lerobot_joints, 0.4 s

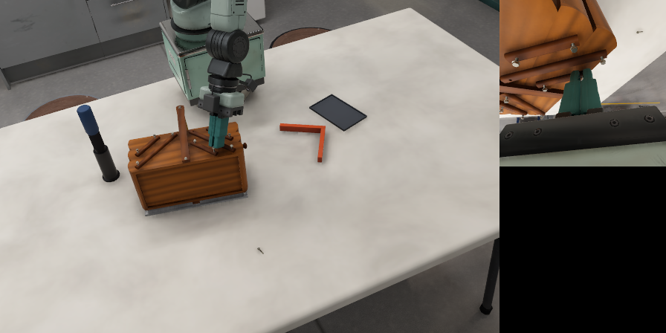R joints -17 33 -26 132 62 -6 -7, 421 -140 181, 32 -35 -88, 84 53 9, 5. Camera 1240 -337 920, -67 22 -70, 39 92 -8
{"j1.pos": -17.3, "j2.pos": 33.4, "j3.pos": -26.5, "j4.pos": 131.8, "j5.pos": 62.2, "j6.pos": -5.7, "j7.pos": -6.9, "grip.pos": 5}

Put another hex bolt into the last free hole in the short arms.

{"j1.pos": -17.3, "j2.pos": 34.1, "j3.pos": -26.3, "j4.pos": 131.5, "j5.pos": 62.4, "j6.pos": -5.8, "j7.pos": -6.8, "grip.pos": 0}
